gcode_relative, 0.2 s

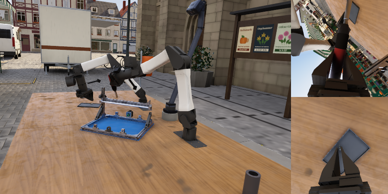R 406 -435 42, -27 -15 -95, -47 88 0, 10. L 319 -183 203, 55 -80 -24, 54 56 -63, 31. Camera 655 1112 408, -39 -90 -21, -92 39 5

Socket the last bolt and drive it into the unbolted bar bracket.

T1 G91 G1 X-0.5 Y1.1 Z-6.0 A0.1 B0.0 C-1.1 S10.4
T2 G91 G1 X0.0 Y0.0 Z0.0 A0.0 B0.0 C0.0 S21.0
